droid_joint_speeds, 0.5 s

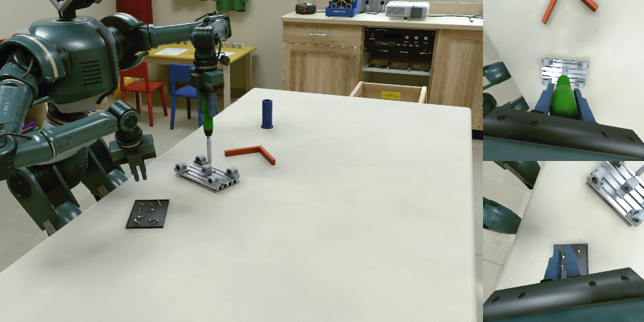R joints 48 58 -62 130 -99 79 -60, 315 -148 88, -8 35 -93, 83 54 13, 10. L joints 97 30 -89 106 97 -93 -43, 415 81 214, 0 0 -100, 87 -50 0, 36. Torso joints 355. Base. Camera 1052 -1245 682, -34 85 -39, 93 37 -1

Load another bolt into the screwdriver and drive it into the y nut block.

[0.12, -0.09, -0.18, -0.07, -0.40, 0.44, 0.30, 0.91, 0.00, 0.00, 0.00, 0.00, 0.00, 0.00, 0.00, 0.76, 0.000, 0.000, 0.000, 0.000]
